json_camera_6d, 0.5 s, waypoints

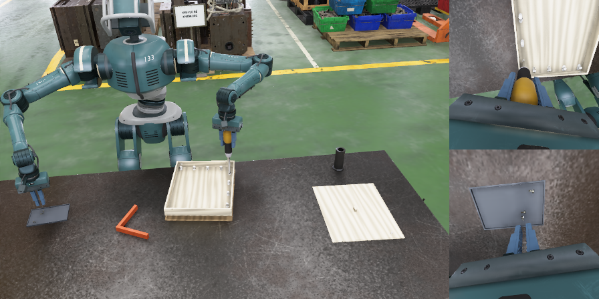R -721 205 1545, 4 84 55, -94 21 -26, 10. L 14 -24 1591, 3 84 54, -94 -16 31, 36. Base. Camera 1035, -4 -83 -55
{"right": {"position": [-0.721, 0.205, 1.545], "rotation": [0.334, 0.506, -0.795, -0.942, 0.211, -0.261], "gripper": 0.010}, "left": {"position": [0.014, -0.024, 1.591], "rotation": [-0.347, 0.515, -0.784, -0.937, -0.161, 0.309], "gripper": 0.036}, "base": [0.000, 0.000, 0.000]}

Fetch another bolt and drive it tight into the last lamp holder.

{"right": {"position": [-0.721, 0.205, 1.545], "rotation": [0.334, 0.507, -0.795, -0.942, 0.211, -0.261], "gripper": 0.010}, "left": {"position": [0.015, -0.027, 1.590], "rotation": [-0.347, 0.513, -0.785, -0.937, -0.160, 0.309], "gripper": 0.000}, "base": [0.000, 0.000, 0.000]}
